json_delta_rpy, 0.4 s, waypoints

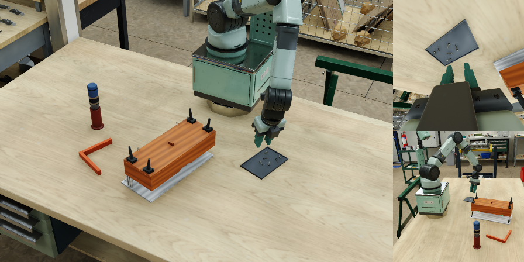R 290 251 101, -19 -22 -96, 77 -64 0, 28. Camera 1664 733 1239, -70 -38 -61, -47 88 0

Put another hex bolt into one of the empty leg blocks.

{"arm": {"position": {"x": -59.7, "y": 47.0, "z": -54.3}, "rotation": {"roll": -13.4, "pitch": 10.8, "yaw": -20.8}}}
